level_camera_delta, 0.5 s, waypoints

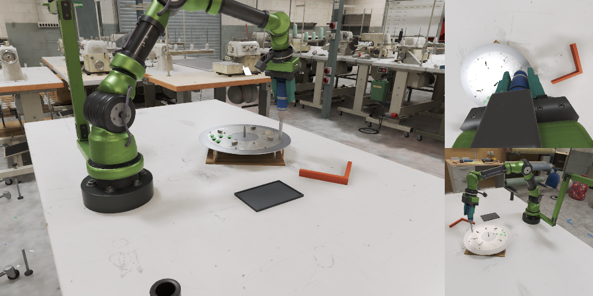R 197 206 1011, 18 96 22, 77 0 -64, 37. Camera 401, 0 35 94, 100 -1 0

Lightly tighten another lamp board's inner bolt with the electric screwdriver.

R500496500499500500464
